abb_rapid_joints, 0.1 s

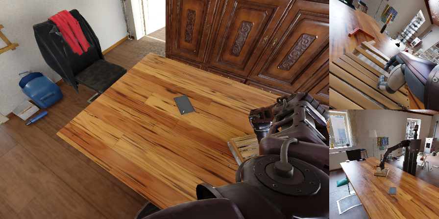R joints 53 66 -127 49 -66 72 -10, 146 -569 79, -18 -11 -98, -97 19 16, 9, tips 14 24 90, 14 54 92, 5 37 62, -8 34 56, -18 33 50. Torso joints 800. Base. Head -24 53. Camera 118 -34 753, 55 -24 -80, -41 -91 0
MoveAbsJ [52.6,66.5,-126.8,49.5,-66.3,72.2,-9.7], vmax, fine, tool0;
g_MoveTo 8.7;
Set_thumb [14.5,24.3,90.1];
Set_index [14.5,54.5,91.8];
Set_middle [5.3,36.8,62.1];
Set_ring [-8.3,33.7,55.6];
Set_little [-17.7,33.0,49.5];
Set_torso [800.1];
Set_base [0.0,0.0,0.0];
Set_head [-24.0,53.1];

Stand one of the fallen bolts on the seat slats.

MoveAbsJ [55.6,68.9,-127.3,53.2,-68.6,73.1,-8.0], vmax, fine, tool0;
Set_thumb [14.6,25.0,90.1];
Set_index [14.2,54.3,91.7];
Set_middle [5.3,37.1,61.7];
Set_ring [-8.3,33.8,55.7];
Set_little [-17.4,33.4,49.5];
Set_base [-0.1,0.0,0.0];
